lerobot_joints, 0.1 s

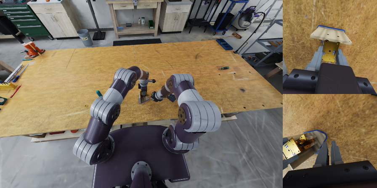R joints 5 12 79 70 94 15 109, 446 -162 71, 34 23 -91, -35 -87 -35, 12. L joints -31 58 12 67 1 43 119, 495 -78 117, -1 -1 -100, 100 -2 -1, 38. Torso joints 744. Base. Camera 12 -9 846, 54 -5 -84, -10 -99 0
{"right_j1.pos": 4.6, "right_j2.pos": 12.4, "right_j3.pos": 79.4, "right_j4.pos": 69.7, "right_j5.pos": 93.9, "right_j6.pos": 15.1, "right_j7.pos": 108.9, "right_grip.pos": 13, "left_j1.pos": -31.3, "left_j2.pos": 57.9, "left_j3.pos": 11.6, "left_j4.pos": 66.9, "left_j5.pos": 1.1, "left_j6.pos": 43.2, "left_j7.pos": 119.0, "left_grip.pos": 41, "t1.pos": 743.5, "forward.pos": 0.0, "left.pos": 0.0, "turn_left.pos": 0.0}

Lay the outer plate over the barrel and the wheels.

{"right_j1.pos": 4.6, "right_j2.pos": 12.4, "right_j3.pos": 79.5, "right_j4.pos": 69.6, "right_j5.pos": 93.9, "right_j6.pos": 15.1, "right_j7.pos": 108.9, "right_grip.pos": 13, "left_j1.pos": -30.8, "left_j2.pos": 57.9, "left_j3.pos": 11.7, "left_j4.pos": 67.0, "left_j5.pos": 2.4, "left_j6.pos": 42.7, "left_j7.pos": 117.6, "left_grip.pos": 30, "t1.pos": 743.6, "forward.pos": 0.1, "left.pos": -0.1, "turn_left.pos": 0.0}
